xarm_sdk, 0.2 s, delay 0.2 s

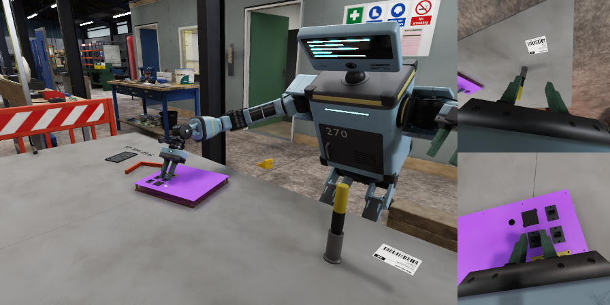R 686 -514 47, 57 16 -81, 27 -96 0, 26. L 422 359 293, 36 -22 -91, 52 86 0, 49. Base. Camera 1255 447 523, -66 -67 -32, -71 70 0
right.set_servo_cartesian([686.0, -514.3, 46.9, 180.0, -36.2, 15.4])
right.set_gripper_position(203)
left.set_servo_cartesian([421.9, 358.9, 293.3, -179.9, 24.8, 148.9])
left.set_gripper_position(380)
base.move(0.0, 0.0, 0.0)

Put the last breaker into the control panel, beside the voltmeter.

right.set_servo_cartesian([684.7, -514.2, 54.9, 180.0, -36.2, 15.4])
right.set_gripper_position(202)
left.set_servo_cartesian([422.2, 359.0, 293.2, -179.9, 24.7, 148.9])
base.move(0.0, -0.2, 0.0)
